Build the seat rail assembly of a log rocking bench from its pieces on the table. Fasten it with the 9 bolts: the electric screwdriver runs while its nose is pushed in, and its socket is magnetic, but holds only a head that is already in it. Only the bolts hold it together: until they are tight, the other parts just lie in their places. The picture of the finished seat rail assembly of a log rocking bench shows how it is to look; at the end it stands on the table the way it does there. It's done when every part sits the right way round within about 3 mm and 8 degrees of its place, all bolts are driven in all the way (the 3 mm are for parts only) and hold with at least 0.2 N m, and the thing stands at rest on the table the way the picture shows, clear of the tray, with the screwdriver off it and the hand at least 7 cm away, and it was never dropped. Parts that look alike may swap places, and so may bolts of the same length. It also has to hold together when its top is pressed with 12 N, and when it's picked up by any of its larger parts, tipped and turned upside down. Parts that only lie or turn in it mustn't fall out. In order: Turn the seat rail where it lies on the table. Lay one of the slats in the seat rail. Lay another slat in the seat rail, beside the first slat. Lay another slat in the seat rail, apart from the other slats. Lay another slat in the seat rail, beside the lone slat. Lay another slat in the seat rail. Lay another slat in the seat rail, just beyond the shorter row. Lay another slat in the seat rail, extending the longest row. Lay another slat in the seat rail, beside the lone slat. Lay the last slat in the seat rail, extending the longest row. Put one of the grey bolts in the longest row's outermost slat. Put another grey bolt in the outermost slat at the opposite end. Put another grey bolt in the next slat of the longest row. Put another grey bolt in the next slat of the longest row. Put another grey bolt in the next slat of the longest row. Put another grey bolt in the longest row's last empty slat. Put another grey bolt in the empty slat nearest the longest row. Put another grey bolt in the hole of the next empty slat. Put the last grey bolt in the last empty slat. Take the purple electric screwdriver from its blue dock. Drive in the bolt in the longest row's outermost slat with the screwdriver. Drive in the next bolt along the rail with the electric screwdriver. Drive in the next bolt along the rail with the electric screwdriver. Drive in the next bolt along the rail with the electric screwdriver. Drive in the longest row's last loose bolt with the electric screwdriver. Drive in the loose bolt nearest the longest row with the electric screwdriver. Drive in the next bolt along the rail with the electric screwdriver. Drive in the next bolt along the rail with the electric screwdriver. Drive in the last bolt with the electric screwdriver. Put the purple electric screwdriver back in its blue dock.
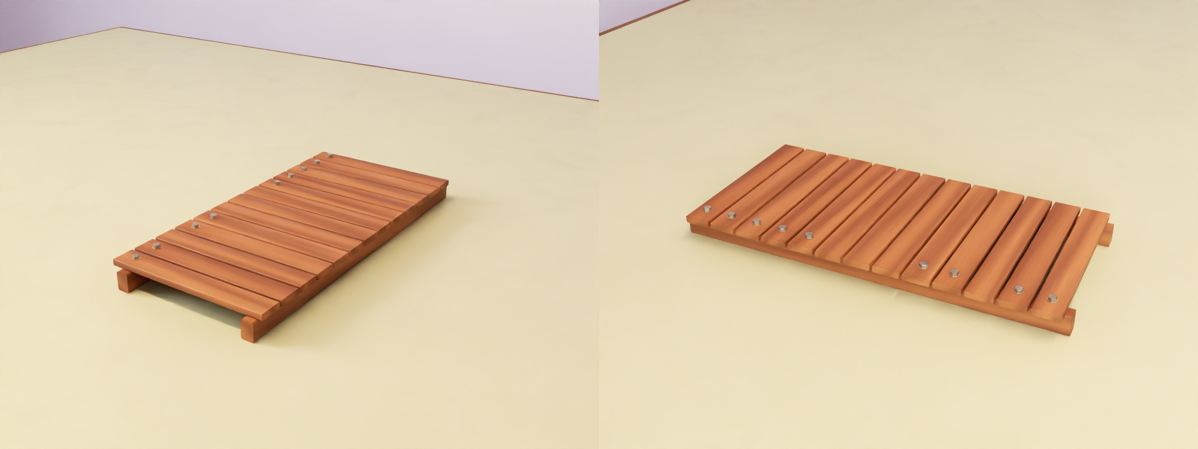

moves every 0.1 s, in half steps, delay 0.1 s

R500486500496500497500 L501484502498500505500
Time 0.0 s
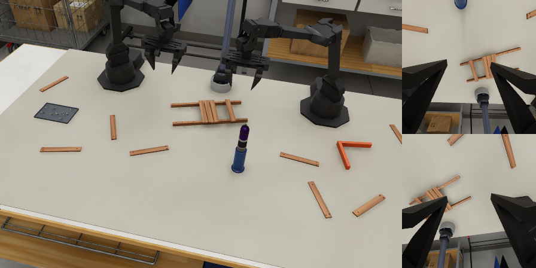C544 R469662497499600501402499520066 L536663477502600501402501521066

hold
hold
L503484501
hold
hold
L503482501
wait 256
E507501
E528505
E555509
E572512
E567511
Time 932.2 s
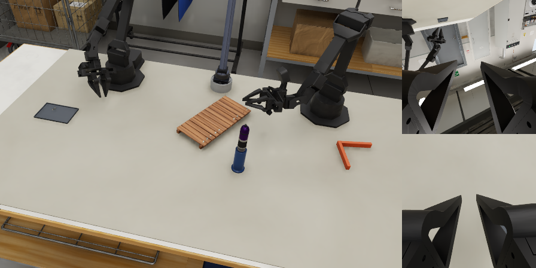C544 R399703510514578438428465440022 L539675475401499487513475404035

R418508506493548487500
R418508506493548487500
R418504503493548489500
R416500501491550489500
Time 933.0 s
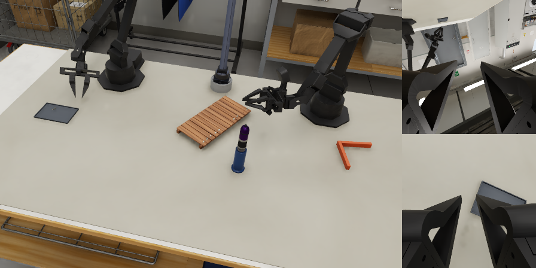C544 R373706513490573433404475488022 L539675475401499487513475404035

R410502505493550491500
R412500505491550491500
R412502503491550491500
R414506503493550491500
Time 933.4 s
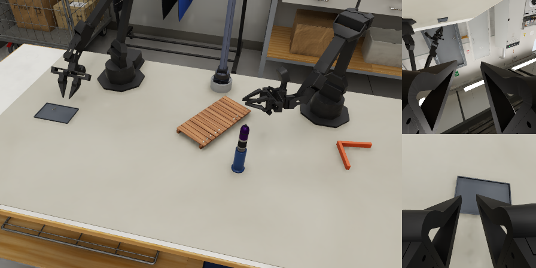C544 R361708514476573435403481515022 L539675475401499487513475404035

R420512504495546490500
R430520505497542490500
R442526506499536490500
R454528505501526492500
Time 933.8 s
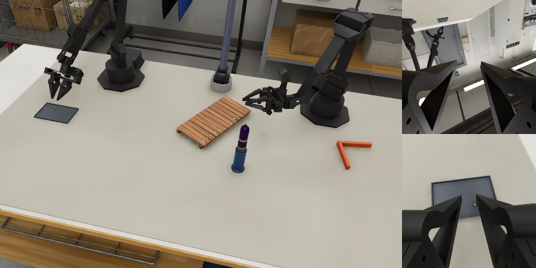C544 R350712515466574441408488538022 L539675475401499487513475404035

R468524501501518492500
R480516498501510494500
R486506497
hold
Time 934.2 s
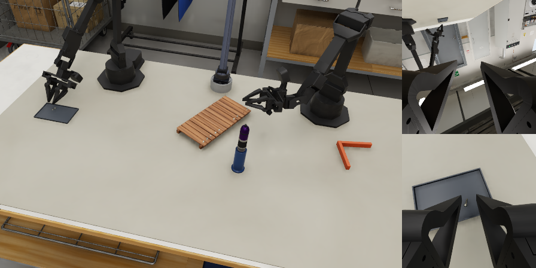C544 R346717516465577446412492546022 L539675475401499487513475404035

hold
hold
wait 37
R492494497
hold
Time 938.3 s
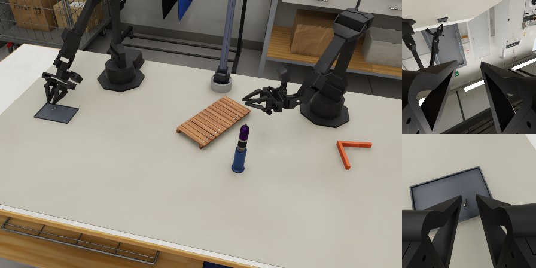C544 R346717516465577446412493546022 L539675475401499487513475404035

hold
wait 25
R494494497
R493498495500502500500
R495504494
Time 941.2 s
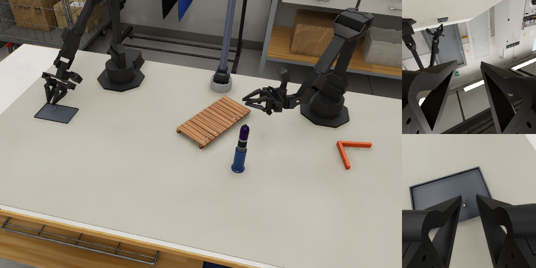C544 R346717516465577446412492546022 L539675475401499487513475404035

R495510494502502498500
R495514492504502498500
R495514494504504496500
R495512492
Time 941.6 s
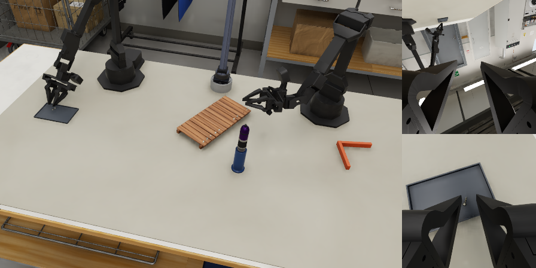C544 R346720516467579448412494548022 L539675475401499487513475404035

R493506493502500498500
R493504493
R495502492
R495502494500500500500
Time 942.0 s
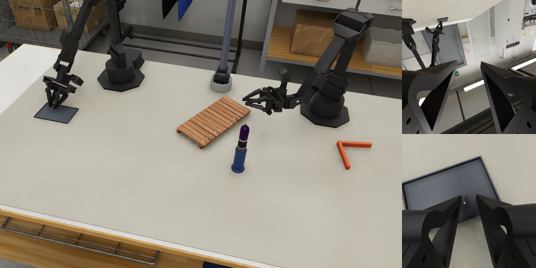C544 R347723516468581450412495548022 L539675475401499487513475404035

R495500494500500500500
hold
hold
hold
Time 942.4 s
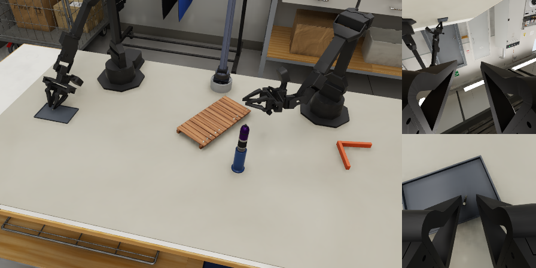C544 R346723516468581450412495548022 L539675475401499487513475404035

hold
hold
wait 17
R497498494
R497490494498500502500
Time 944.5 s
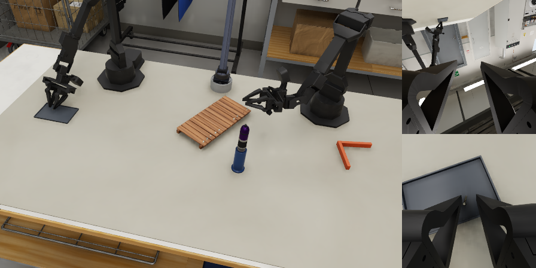C544 R346723516468581450412495548022 L539675475401499487513475404035

R497484494496500504500
R498480496495500507500
R498476496495498507500
R498478498
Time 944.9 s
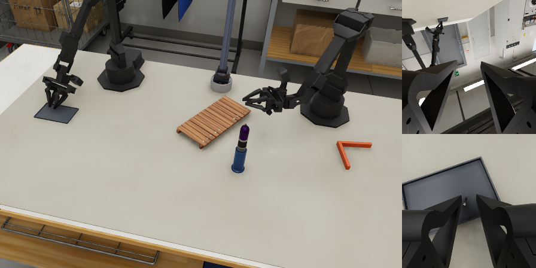C544 R346722516467580449412494548022 L539675475401499487513475404035

hold
R496492498498500502500
R494498497498500500500
R494500497
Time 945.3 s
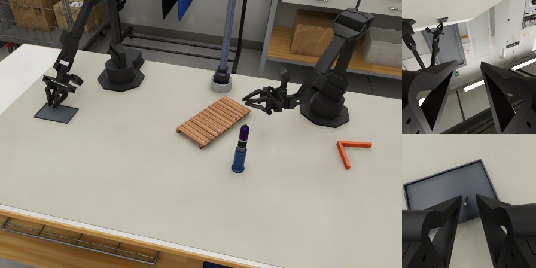C544 R346721516467580449412494547022 L539675475401499487513475404035

R494502497500500498500
R494502497
R494502497
R492500497500500500500
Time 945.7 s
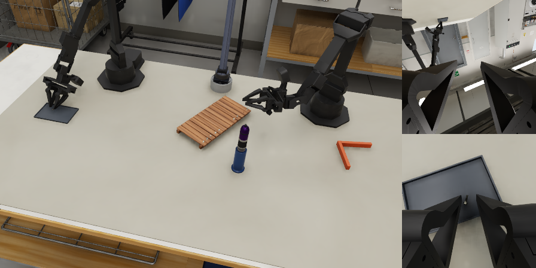C544 R347723516469580449412495547022 L539675475401499487513475404035

hold
hold
hold
hold
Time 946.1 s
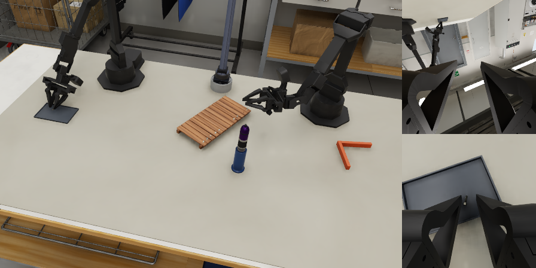C544 R346723516469581450412496547022 L539675475401499487513475404035

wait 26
R496498498
hold
hold
hold
hold
hold
hold
hold
hold
R496494498498500502500
R494486497496500504500
R494480497495500507500
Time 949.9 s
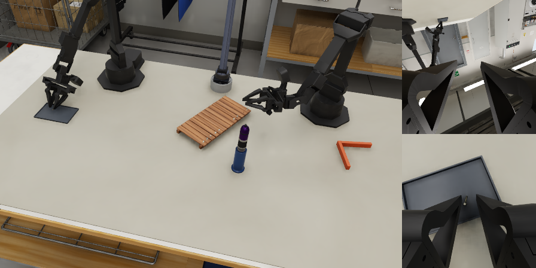C544 R346723516469580449412496547022 L539675475401499487513475404035

R496476498
R496474498
R496480500496500504500
R496488502498500504500
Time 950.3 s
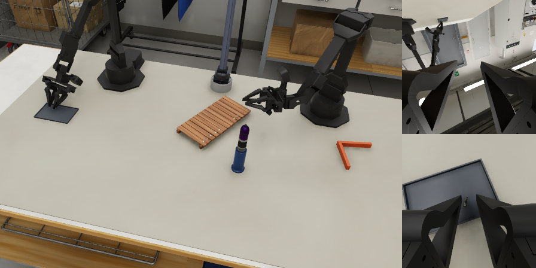C544 R346721516468580449412495548022 L539675475401499487513475404035

R494498501500500504500
R494502499500500502500
R494504499
R496506498500502498500
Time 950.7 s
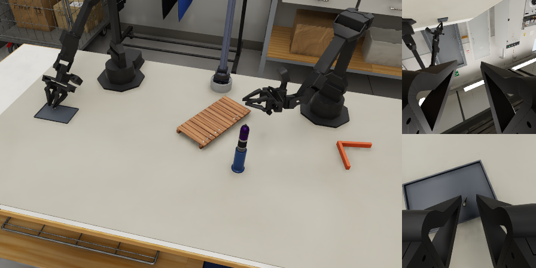C544 R346721516467580449412494547022 L539675475401499487513475404035

R496506498500502498500
R498504498500502498500
R496500498
R496500498500500500500
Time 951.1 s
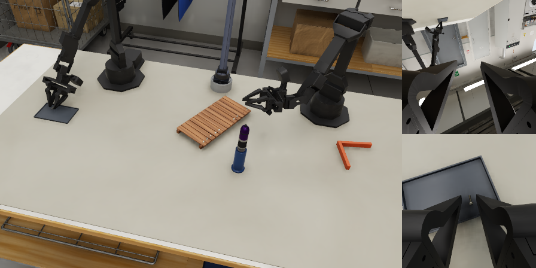C544 R346723516468580449412495547022 L539675475401499487513475404035

hold
hold
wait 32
R496500498500500500478
hold
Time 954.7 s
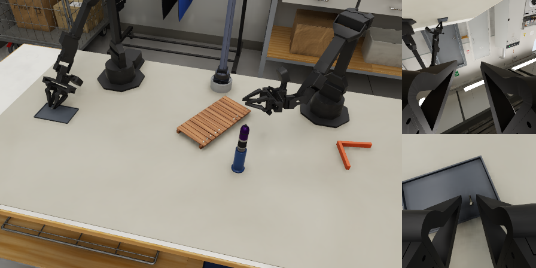C544 R346723516468580449412495547022 L539675475401499487513475404035

hold
hold
hold
hold
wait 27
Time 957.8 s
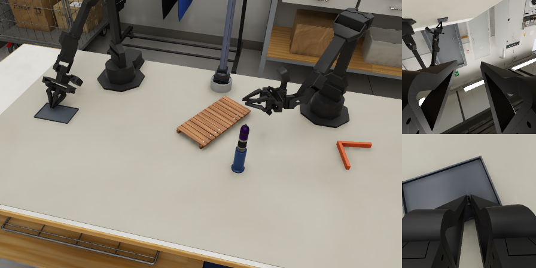C544 R346723516468580449412495547006 L539675475401499487513475404035

hold
hold
hold
hold
hold
hold
hold
hold
hold
hold
hold
hold
hold
hold
hold
hold
hold
hold
hold
hold
R498500500
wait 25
R498496500500500502500
R496486498498500504500
R496474498495498509500
R502460496491496513500
R509448491490492517500
R523442488490486517500
R537444484492478517500
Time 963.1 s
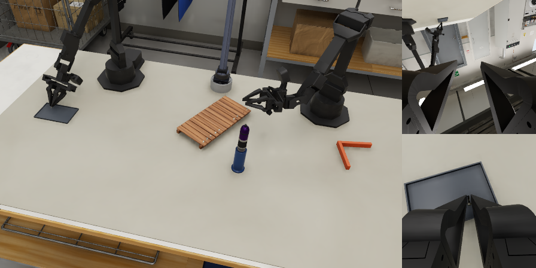C544 R347718516465577446411491545006 L539675475401499487513475404035

R553452484496466517500
R563462487500460518500
R572472493504454518500
R576478494504452518500
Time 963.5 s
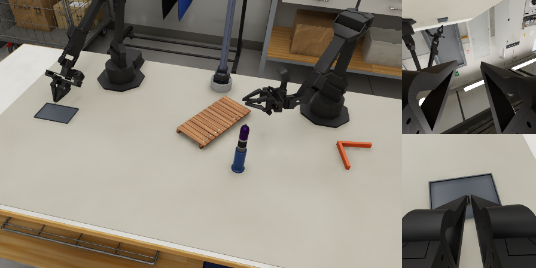C544 R355712514469574440406484529006 L539675475401499487513475404035

R580480494504452516500
R582480494504452516500
R582478494504452518500
R580480496504452518500
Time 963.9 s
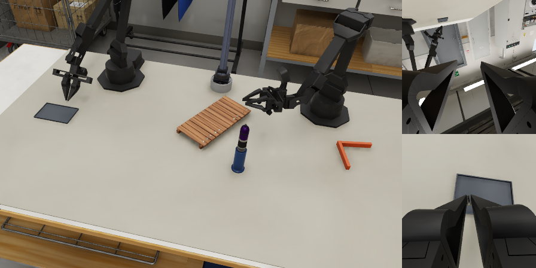C544 R366710514478573436403477506006 L539675475401499487513475404035

R578482496504452518500
R578484498504452518500
R580484496502452518500
R582484495502452518500
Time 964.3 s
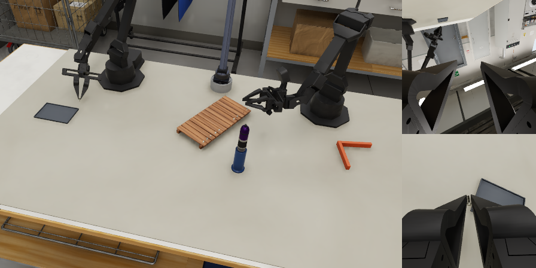C544 R380707513490574433408467477006 L539675475401499487513475404035

R582484494502452518500
R582484494502452518500
R582482494502452518500
R582482494500454518500
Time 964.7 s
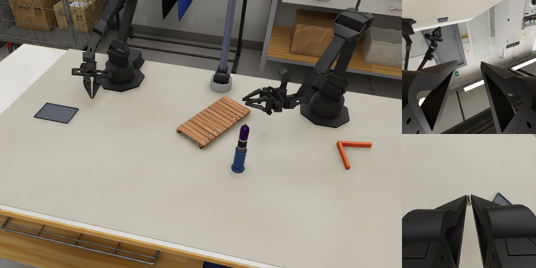C544 R393705512501574433421459454006 L539675475401499487513475404035

R580476492498454520500
R577474488494454521500
R575474486494454521500
R575476484494454521500
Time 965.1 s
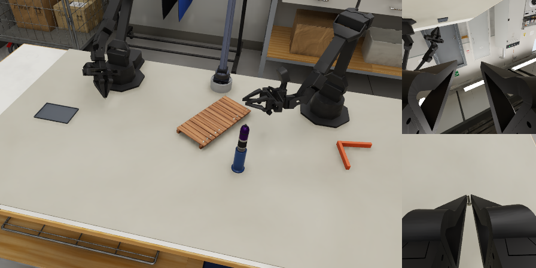C544 R407704512511576435439454435006 L539675475401499487513475404035

R575480486496454521500
R575484490496454521500
R578484494494454519500
R580482496492454519500
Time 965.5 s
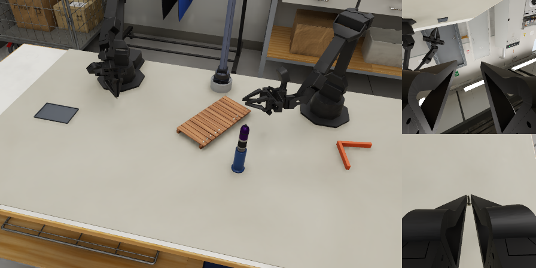C544 R418703511519577439460449424006 L539675475401499487513475404035

R582476495492454517500
R582474494492454517500
R581476490492454517500
R584480491492454519500
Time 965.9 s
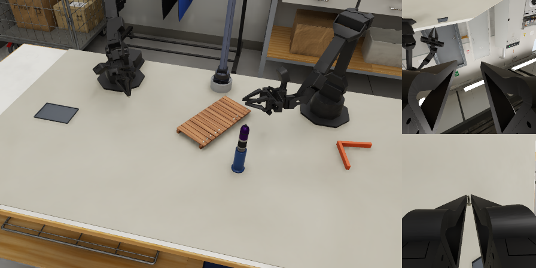C544 R433701512527578444489444418006 L539675475401499487513475404035

R588484493492454519500
R592484494490454517500
R592484494490454517500
R590482493488454517500
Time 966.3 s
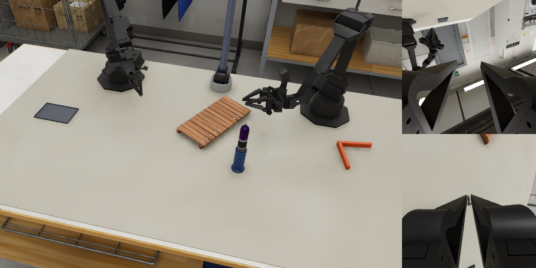C544 R446700512533580449516443420006 L539675475401499487513475404035

R588484493488454517500
R586484495488454519500
R588488497490456519500
R590490497488456517500
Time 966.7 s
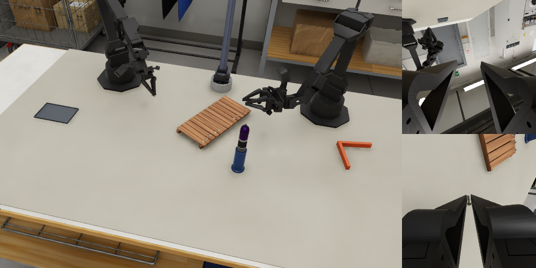C544 R459699512536581454542442430006 L539675475401499487513475404035

R590490495488456517500
R590490495486456516500
R590490495486456516500
R588490497486456516500
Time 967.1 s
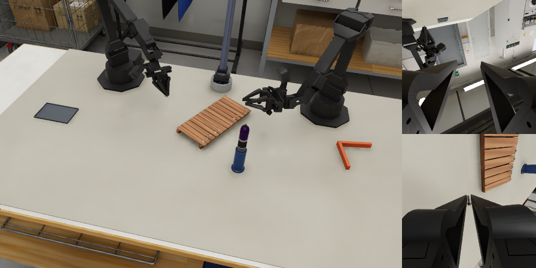C544 R473699512538583459564444447006 L539675475401499487513475404035

R588492497486456516500
R588492499484458516500
R590492499484458516500
R592490498481458514500
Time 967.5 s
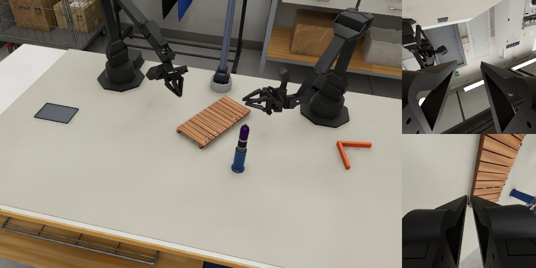C544 R486700512539584462580449468006 L539675475401499487513475404035

R592490498481456514500
R593490500481458514500
R593492500481458514500
R595494500481458512500
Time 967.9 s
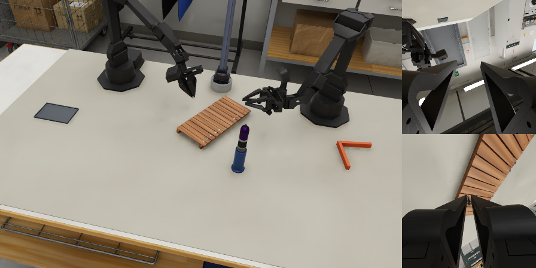C544 R500701512540584464589455494006 L539675475401499487513475404035

R593496500479458512500
R591496501479458510500
R593496502477458510500
R595494500477458510500
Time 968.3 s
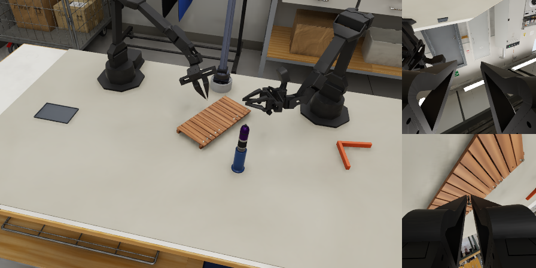C544 R513702513541584465591464520006 L539675475401499487513475404035

R595494500477460510500
R592494498475460511500
R592496498475460509500
R594494496475460507500
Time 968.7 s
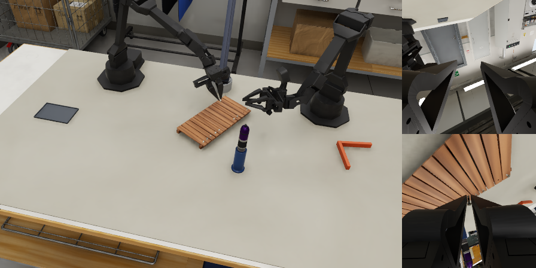C544 R527704513543583465586475545006 L539675475401499487513475404035

R596492496475460507500
R594492498474460505500
R588494499474464505500
R580498500476468502500
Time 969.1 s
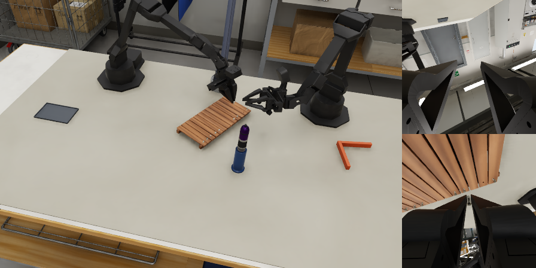C544 R541706513546581464574487566006 L539675475401499487513475404035

R566504501482476500500
R549508503486482499500
R528510503492490499500
R514508503
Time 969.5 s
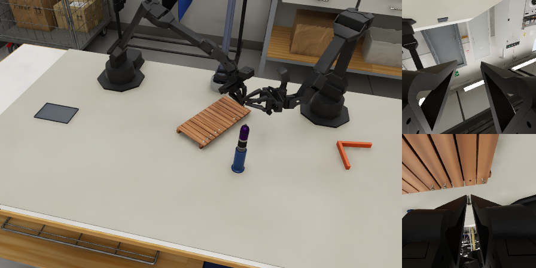C544 R549710513549579463565496576006 L539675475401499487513475404035

hold
hold
hold
hold
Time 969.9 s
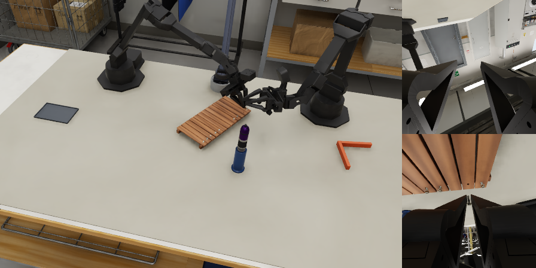C544 R550711513549579463564497577006 L539675475401499487513475404035

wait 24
R506488501
hold
hold
hold
hold
hold
hold
hold
hold
hold
hold
hold
hold
hold
hold
hold
hold
hold
hold
hold
R506482501
R506474499499500494500
R506468501
R506460501499500490500
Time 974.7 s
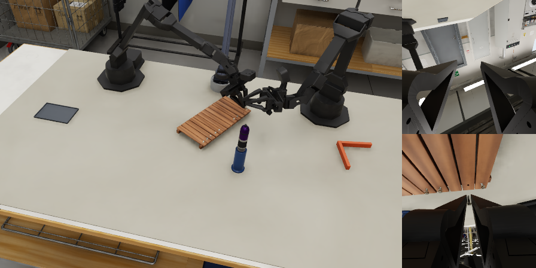C544 R550712513549579463564496577006 L539675475401499487513475404035

R504458502499500490500
R504460502
R504470500499500490500
R504488500499500494500
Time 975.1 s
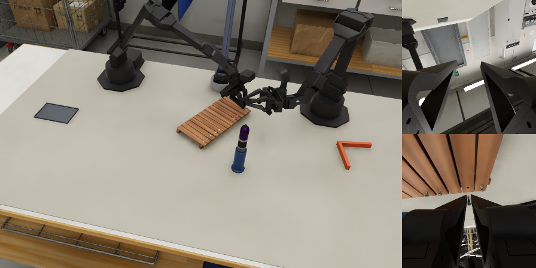C544 R550713514549579464564496577006 L539675475401499487513475404035

R502496498
R502500498500500496500
R500504498
R502506498
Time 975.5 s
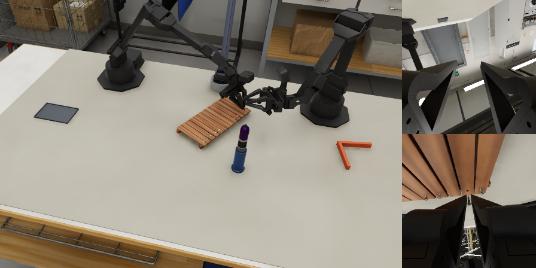C544 R549714514550579464564495577006 L539675475401499487513475404035

R502504496
R504500496
R503496494
hold
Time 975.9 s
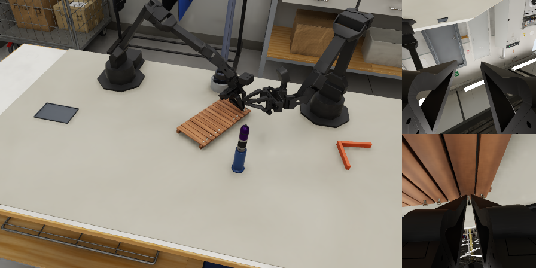C544 R549716514550579464564495577006 L539675475401499487513475404035

hold
hold
hold
hold
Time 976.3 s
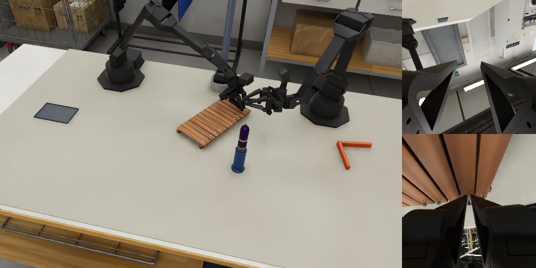C544 R549716514550579464564495577006 L539675475401499487513475404035

hold
hold
hold
hold
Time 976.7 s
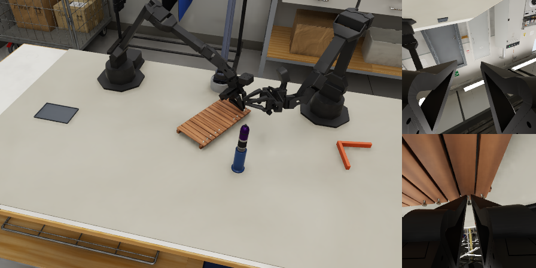C544 R549716514550579464564495577006 L539675475401499487513475404035

hold
hold
hold
hold
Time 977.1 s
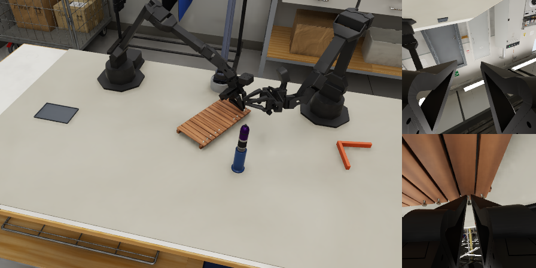C544 R549716514550579464564495577006 L539675475401499487513475404035

hold
hold
hold
hold
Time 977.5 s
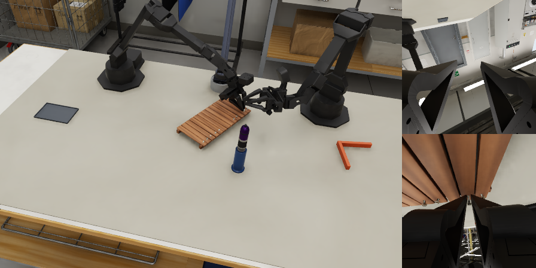C544 R549716514550579464564495577006 L539675475401499487513475404035

hold
hold
hold
hold
